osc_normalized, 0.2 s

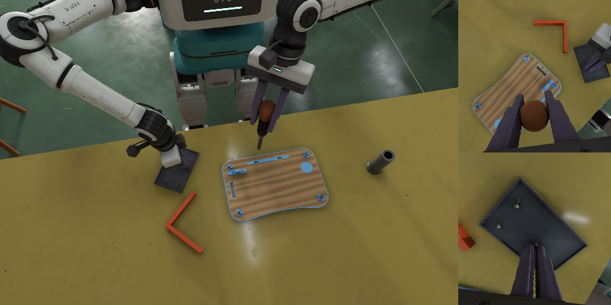R 412 -172 19, -2 18 -98, -99 -12 0, 4. L 456 48 280, 29 -20 -94, -58 -82 0, 34. Base. Camera 806 -93 871, -43 7 -90, 16 99 0

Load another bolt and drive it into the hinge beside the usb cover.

[0.000, 0.000, 0.029, -0.052, -0.007, 0.000, 0.87, 0.000, 0.000, 0.000, 0.000, 0.000, 0.000, 0.61, 0.000, 0.000, 0.000]
